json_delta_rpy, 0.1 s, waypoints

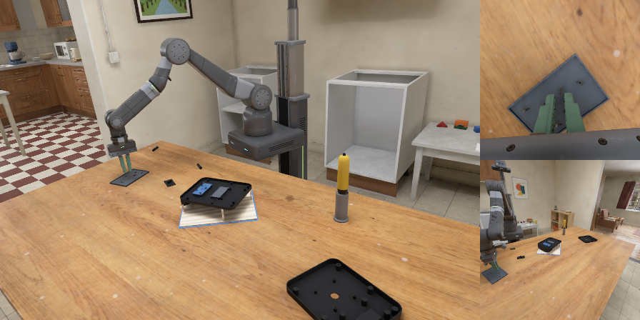R 691 -90 53, 0 9 -100, 100 -3 0, 12. Base. Camera 930 1305 630, -46 -79 -40, -85 53 -8

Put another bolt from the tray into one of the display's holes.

{"arm": {"position": {"x": 0.0, "y": -2.0, "z": -5.3}, "rotation": {"roll": 0.2, "pitch": -0.1, "yaw": -0.9}}, "base": {"forward": 0.2, "left": -0.8, "turn_left": 0.0}}
